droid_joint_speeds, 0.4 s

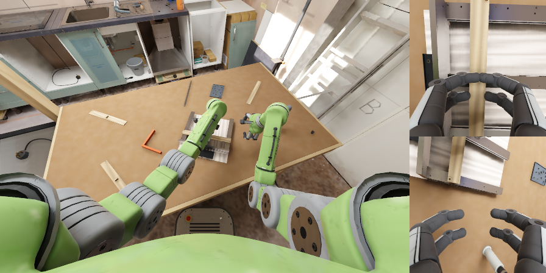R joints 11 19 -11 121 64 -136 46, 549 -231 900, 40 14 -91, 92 -2 40, 42, tips 18 -29 131, 18 29 131, -18 28 130, -18 -28 130. L joints -28 22 31 43 32 -124 -123, 556 -6 812, 4 19 -98, 97 -23 -1, 0, tips 18 8 130, 18 -3 130, -18 -20 130, -18 20 130. Torso joints 700. Base. Head 0 58. Camera 103 -1 1532, 53 0 -85, 0 -100 0

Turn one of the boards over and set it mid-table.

[0.00, 0.00, 0.00, 0.00, 0.00, 0.00, 0.00, 0.67, 0.000, 0.000, 0.000, 0.000, 0.000, 0.000, 0.000, 0.000, 0.000, 0.000, 0.000, 0.000, 0.00, 0.01, -0.02, 0.00, -0.01, 0.02, -0.01, 1.00, 0.000, 0.000, 0.000, 0.000, 0.000, 0.000, 0.000, 0.000, 0.000, 0.000, 0.000, 0.000, 0.000, 0.000, 0.000, 0.000, 0.00, 0.00]
